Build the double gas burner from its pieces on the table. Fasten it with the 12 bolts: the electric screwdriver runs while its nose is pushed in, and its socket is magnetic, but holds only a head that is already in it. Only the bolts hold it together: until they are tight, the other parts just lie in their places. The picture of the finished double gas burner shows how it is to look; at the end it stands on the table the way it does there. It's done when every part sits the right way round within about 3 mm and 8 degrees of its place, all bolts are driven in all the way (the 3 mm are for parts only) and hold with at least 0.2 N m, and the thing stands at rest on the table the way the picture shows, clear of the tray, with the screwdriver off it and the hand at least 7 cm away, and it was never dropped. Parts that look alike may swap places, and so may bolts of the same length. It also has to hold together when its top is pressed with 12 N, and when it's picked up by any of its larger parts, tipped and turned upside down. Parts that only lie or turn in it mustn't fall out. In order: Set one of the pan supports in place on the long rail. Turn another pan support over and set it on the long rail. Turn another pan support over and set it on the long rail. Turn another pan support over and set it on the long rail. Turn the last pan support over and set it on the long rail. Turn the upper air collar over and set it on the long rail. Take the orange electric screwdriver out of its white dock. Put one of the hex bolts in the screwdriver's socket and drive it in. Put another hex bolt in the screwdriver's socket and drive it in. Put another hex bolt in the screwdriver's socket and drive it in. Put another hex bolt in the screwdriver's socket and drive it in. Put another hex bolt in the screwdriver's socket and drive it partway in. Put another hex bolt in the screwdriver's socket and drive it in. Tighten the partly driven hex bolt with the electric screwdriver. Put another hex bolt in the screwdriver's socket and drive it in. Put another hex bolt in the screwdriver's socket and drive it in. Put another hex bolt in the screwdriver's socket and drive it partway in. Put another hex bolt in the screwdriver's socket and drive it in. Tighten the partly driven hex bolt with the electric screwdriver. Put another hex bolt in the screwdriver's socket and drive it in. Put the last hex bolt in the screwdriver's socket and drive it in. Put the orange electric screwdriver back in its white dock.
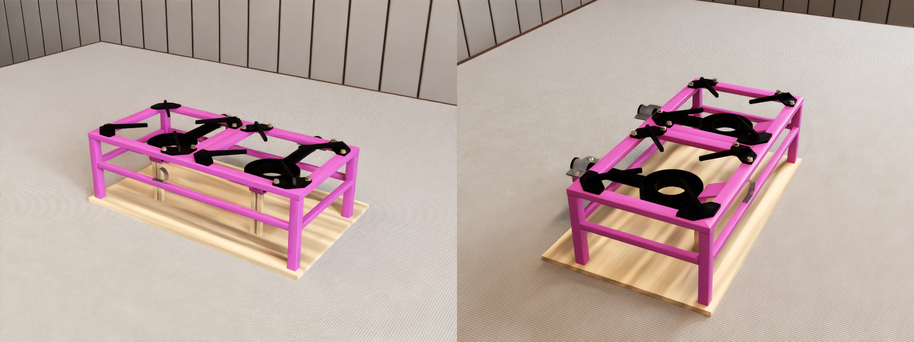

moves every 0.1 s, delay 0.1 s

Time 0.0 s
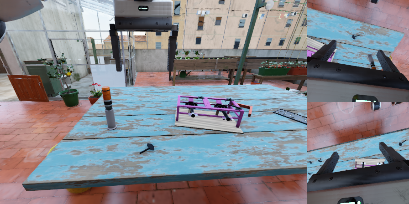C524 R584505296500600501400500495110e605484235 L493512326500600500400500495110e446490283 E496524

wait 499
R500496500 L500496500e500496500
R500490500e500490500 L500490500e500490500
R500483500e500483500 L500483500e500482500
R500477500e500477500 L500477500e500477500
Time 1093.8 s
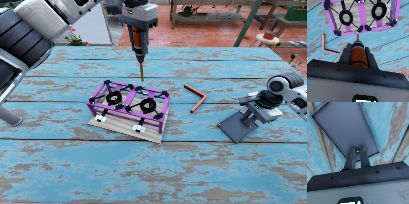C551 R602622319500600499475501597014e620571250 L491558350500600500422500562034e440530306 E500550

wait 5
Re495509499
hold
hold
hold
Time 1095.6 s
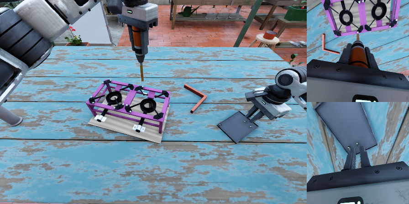C551 R605617320500600499475501597014e620571251 L491558349500600500422500562034e440530306 E500550

hold
Re498503499
hold
hold
hold
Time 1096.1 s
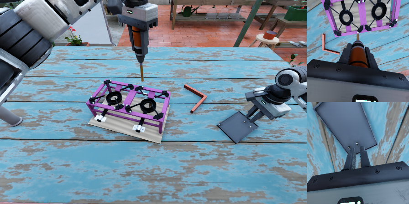C551 R605617320500600499475501597014e620572251 L491558349500600500422500562034e440530306 E500550

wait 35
R500500500500500500495
R500501500
R500504500500499500500
R500507500
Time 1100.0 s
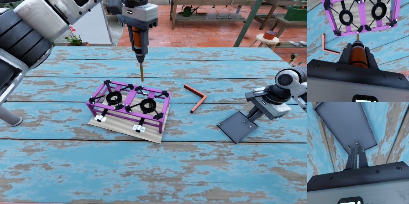C551 R605617320500600499475501597007e620572251 L491558350500600500422500562034e440530306 E500550

R500509500
R500509500
R500508500
R500507500
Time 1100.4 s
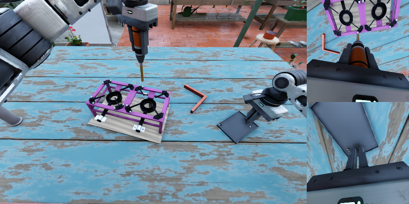C551 R605621320500600499474501597007e619573250 L491558350500600500422500562034e440530306 E500550

R500505500
hold
R500501499500499500493
hold
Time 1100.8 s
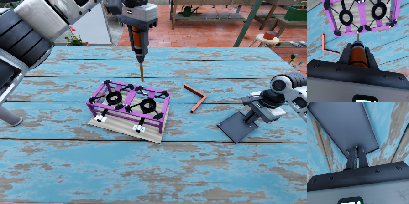C551 R605623320500600499474501597007e619573250 L491558349500600500422500562034e440530307 E500550

R500501500500500500500
hold
hold
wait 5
Re495508499
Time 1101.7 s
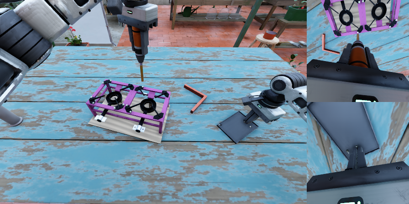C551 R605623320500600499473501596002e619573250 L491558350500600500422500562034e440530307 E500550

hold
hold
hold
hold
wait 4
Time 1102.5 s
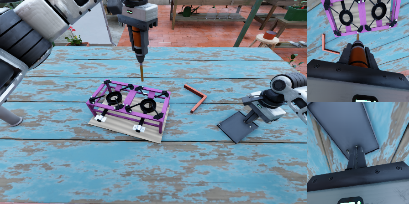C551 R605623320500600499473501596002e617575250 L491558350500600500422500562034e440530307 E500550

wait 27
R499498499 L504499497500501500500
R498495499 L509499493500502500500e501496500
R493491500499500503500e499500503 L516498487500504500500e502491500
R484488500497499508500 L522498482500506500500e504487499
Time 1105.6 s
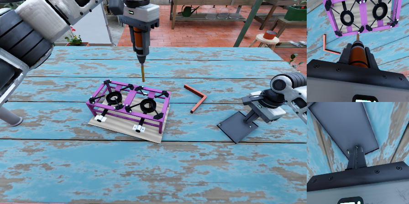C551 R604622320500600499473501596002e617574250 L493558348500600500423500563034e440530306 E500550

R471487500495499514500e498501512 L530498476500507500500e508483499
R460485501494499519500e501492514 L536496472500508500500e513477498
R450487499492499524500e500491515 L539497469500509500500e517475497
R444488499491499527500e493500516 L539497469499510500500e521480497
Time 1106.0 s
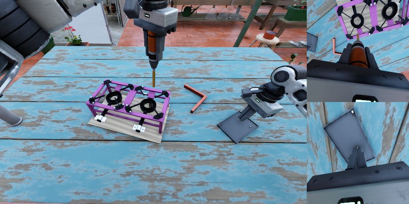C551 R593616320482598492472502596002e617574254 L505557338500600501430500571034e444523306 E500550

R441488499490499528500e489505516 L537497471499510500500
R441487499490499528500 L535499473500509499500
R442487499491499529500 L529501477500507499500
R442487499491499529500 L522502482500505500500
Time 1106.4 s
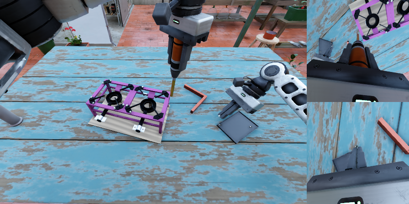C551 R568611320446581479469504595002e612576261 L521557326500600500440500580034e454518305 E500550

R442486499491499528500 L513503489500503500500
R443484501492499528500 L506503494
R449485501492500526500 L502502498
R456487500493500523500 L501500499
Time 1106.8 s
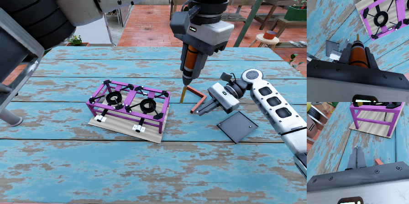C551 R543605320418549469466502594002e600585266 L528558320500600500444500583034e459518304 E500550

R467491500495500517500
R477495500497500511500
R488498500498500506500
R496500500
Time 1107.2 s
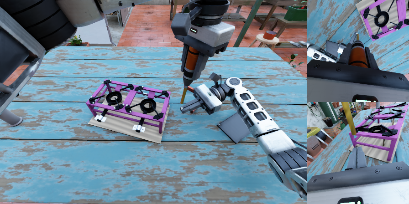C551 R528601320409523466465501594002e591591267 L528559320500600500444500583034e459518304 E500550

hold
hold
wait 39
L500500500
L499506500
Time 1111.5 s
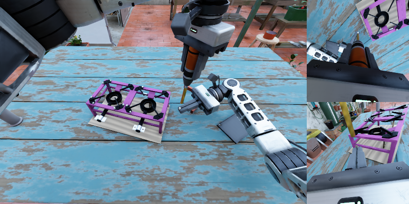C551 R527601320408521466465501594002e590591267 L528559320500600500444500583034e459518304 E500550

L498513500
L498514499
L499511499
R500499500 L500508500
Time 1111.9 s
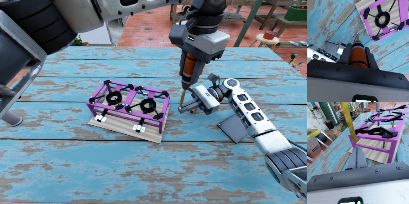C551 R527601320408521466465501594002e590591267 L527563320500600500444500583034e458521305 E500550

L500505500
L500502500500497500500
L499501500500494500500
L500501500500491500500
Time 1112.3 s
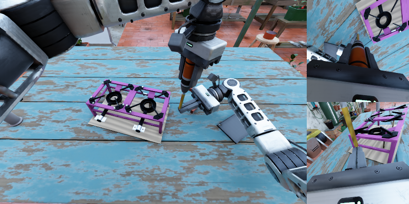C551 R527601320408521466465501594002e590591267 L527566320500600500443500582034e457522305 E500550

L500501500500489500500
L500501500500488500500
L500500500500488500500
L500500500500488500500
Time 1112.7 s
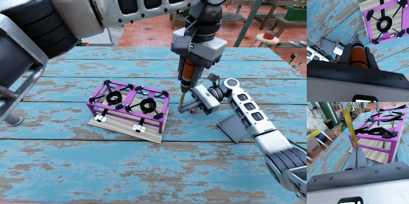C551 R527601320408521466465501594002e590591267 L527566320501600500431500573034e457523305 E500550

L500500500500488500500
L500500500500488500500
L499500500500488500500
hold
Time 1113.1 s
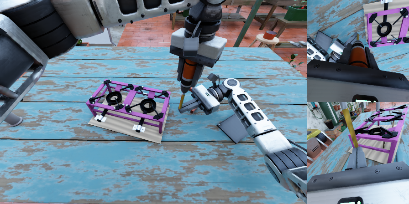C551 R527601320409521466465501594001e590591267 L527566320501600500419501559034e457523305 E500550

L500500500500497500500
hold
hold
Le507530502
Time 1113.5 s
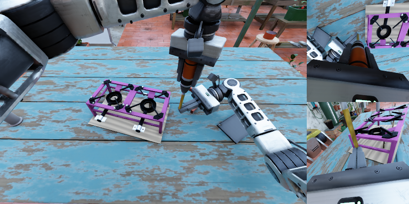C551 R527601320408521466465501594001e590591267 L527566320501600500415501553034e457523305 E500550

hold
L500500500500500500500
R500499500500500501500
hold
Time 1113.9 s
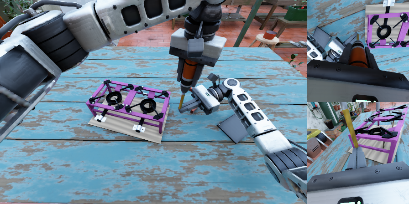C551 R527601320409521466465501594001e590591267 L527566320501600500415501553034e459530306 E500550

R500500500
hold
hold
hold
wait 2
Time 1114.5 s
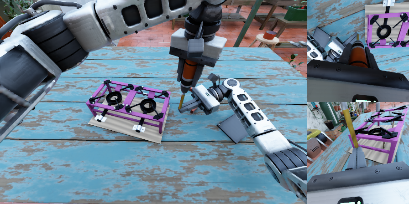C551 R527601320408521466465501594001e590591267 L527566320501600500416500554034e459530306 E500550

hold
hold
hold
hold
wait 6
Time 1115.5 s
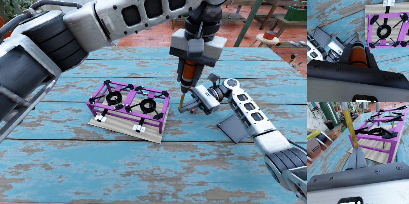C551 R527601320408521466465501594001e590591267 L527566320501600500416500554034e459530306 E500550

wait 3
R500501500500500500514
R500501500500500500512
hold
hold
R502499500 L499497500
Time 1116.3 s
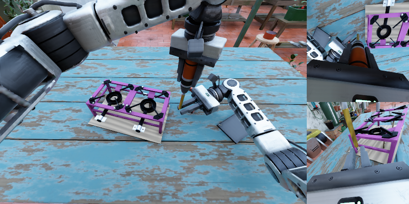C551 R527601320408521466465501594015e590591267 L527566320501600500416500554034e459530306 E500550

R505499501 L499494501e499493500
R512499501501500497496 L496489503e496486500
R520501501502500494500 L491484505e492481499
R529503500503500489500e522491498 L483482509e485477499
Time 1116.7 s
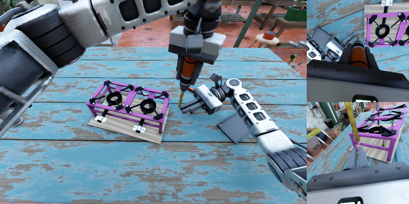C551 R531602320409523466465501594007e591591267 L526564321500600500416500554034e458528306 E500550

R538505499505501484500 L475482513e477475498
R545507497507501479500 L468485516e471475498
R551511495507501475500 L462493520
R554512494508501473500 L458498524e467497498
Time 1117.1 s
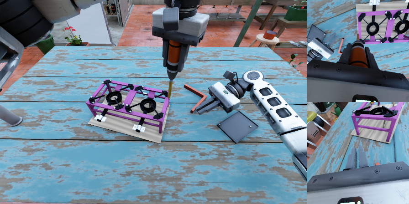C551 R548603319418548470467502594007e602584265 L515557327501600500416500554034e449518305 E500550

R554512494508501472500 L456502525
R554510494508501472500 L457501524
R555510494508501472500 L458503522
R556510494509501472500 L461505520
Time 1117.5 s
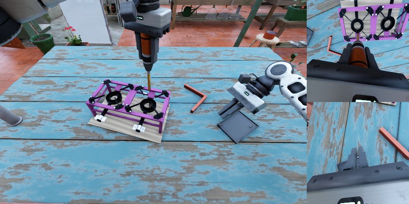C550 R570602318445581479470504595007e613569260 L494552338501600500416501554034e433512305 E500550

R556509495509501473500 L468505516
R554508496509502474500 L477505512
R551509497508502476500 L487505508e493500498
R543509498507501479500 L494505505
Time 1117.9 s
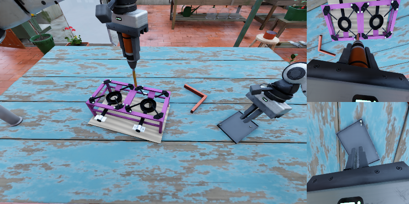C551 R595612315480598492474502596007e624564250 L484560344501600500416501554034e427521303 E500550

R533510497506501484500 L499503502
R521508497504501490500
R511506499
R504504501
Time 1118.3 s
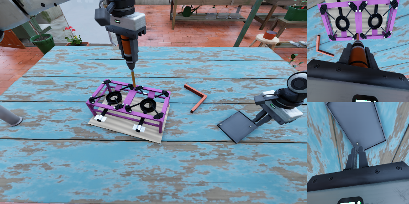C550 R606610315500600499475501597007e625553246 L481556345500600500416500554034e424515303 E500550

R500503500500500500500
hold
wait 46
L500500500
L500502500
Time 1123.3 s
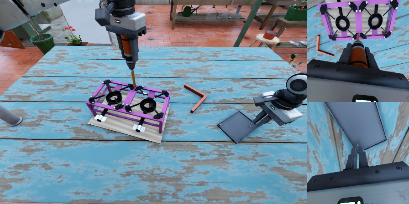C550 R606611315500600499475501597007e625553245 L481556345500600500416500554034e424515303 E500550

L500504500
L500504500
L500503500
hold
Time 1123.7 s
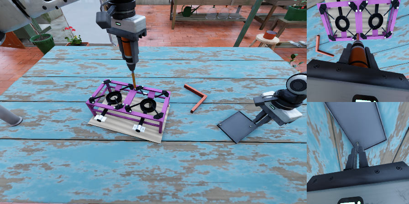C550 R606611315500600499475501597007e625553245 L481557345501600500416500554034e424516303 E500550

L499500499
hold
L500499500
Le502509502
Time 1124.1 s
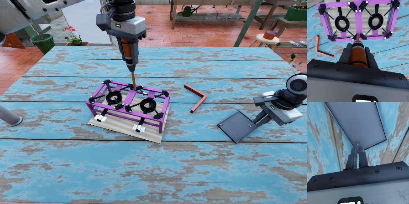C550 R606611315500600499475501597007e625553245 L481558345501600500416500554034e423516303 E500550

hold
hold
hold
hold
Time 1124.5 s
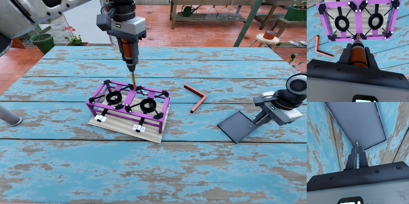C551 R608617314500600499475501597007e627559245 L483564345500600500416500554034e426525303 E500550

hold
hold
hold
hold
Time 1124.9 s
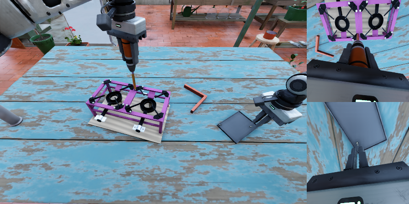C551 R608617314500600499475501597007e627559245 L483564345501600500416500554034e426524303 E500550

hold
hold
hold
hold
